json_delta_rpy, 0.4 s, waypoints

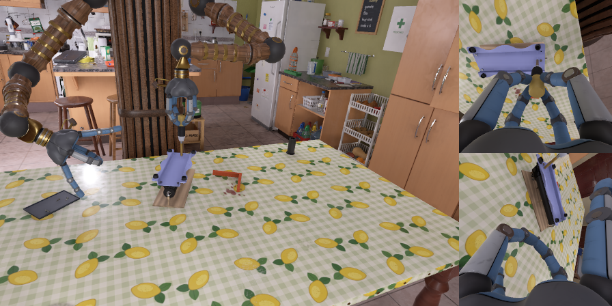R 563 -277 906, 6 83 -56, 98 7 21, 0, tips 0 -7 162, 136 0 166, 0 8 162, -135 0 166. L 459 45 1006, 5 -1 -100, -95 -31 -4, 24, tips 0 26 177, 21 -2 177, 0 -17 177, -20 -1 178. Base. Camera 1577 -231 1394, -83 37 -42, 38 92 6

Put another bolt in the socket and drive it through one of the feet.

{"right": {"position": {"x": 3.3, "y": 14.4, "z": 9.0}, "rotation": {"roll": 5.2, "pitch": 6.4, "yaw": -4.1}, "thumb": {"thumb_x": 0.0, "thumb_y": 0.7, "thumb_z": -1.0}, "index": {"index_x": 4.0, "index_y": 0.0, "index_z": -2.9}, "middle": {"middle_x": 0.0, "middle_y": -1.5, "middle_z": -1.1}, "ring": {"ring_x": -0.1, "ring_y": 0.0, "ring_z": -0.1}}, "left": {"position": {"x": 0.4, "y": 0.6, "z": 1.5}, "grip": 0.05, "thumb": {"thumb_x": -2.0, "thumb_y": -33.7, "thumb_z": -22.3}, "index": {"index_x": -36.4, "index_y": 13.5, "index_z": -27.1}, "middle": {"middle_x": 1.2, "middle_y": 27.0, "middle_z": -17.9}, "ring": {"ring_x": 39.0, "ring_y": 7.0, "ring_z": -29.0}}}
